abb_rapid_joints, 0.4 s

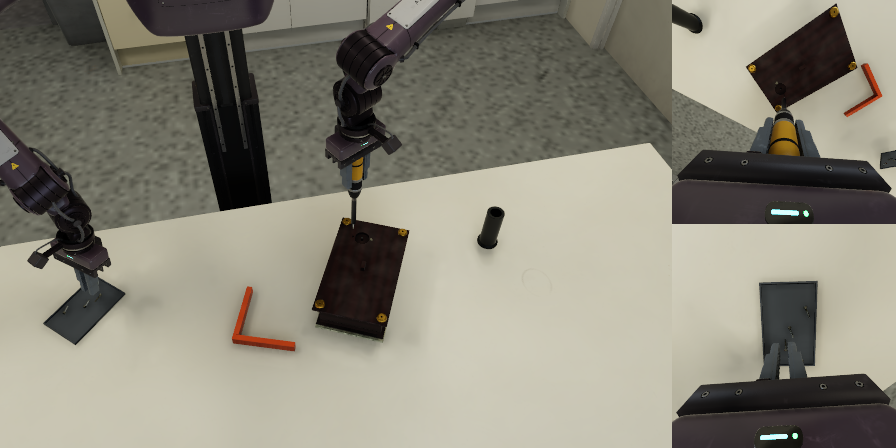R joints 57 59 -114 93 -33 -28 -24, 367 -346 57, 15 -12 -98, -63 -77 -1, 11. L joints 84 59 -105 120 -74 -12 -4, 370 231 265, -1 0 -100, 46 -89 0, 30. Torso joints 913. Base. Camera 1161 30 1100, -63 13 -77, 21 98 -1
T_ROB_R: MoveAbsJ [57.3,59.2,-113.8,92.6,-32.6,-28.4,-24.3], vmax, fine, tool0;
T_ROB_R: g_MoveTo 11.2;
T_ROB_L: MoveAbsJ [84.2,59.4,-105.3,119.8,-73.7,-12.2,-3.9], vmax, fine, tool0;
T_ROB_L: g_MoveTo 30.1;
Set_torso [912.8];
Set_base [0.0,0.0,0.0];

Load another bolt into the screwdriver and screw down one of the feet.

T_ROB_R: MoveAbsJ [53.5,54.8,-113.9,86.2,-29.4,-27.9,-23.5], vmax, fine, tool0;
T_ROB_L: MoveAbsJ [81.7,59.0,-106.2,117.8,-70.9,-14.2,-5.9], vmax, fine, tool0;
T_ROB_L: g_MoveTo 0.0;
Set_base [0.1,0.1,0.0];
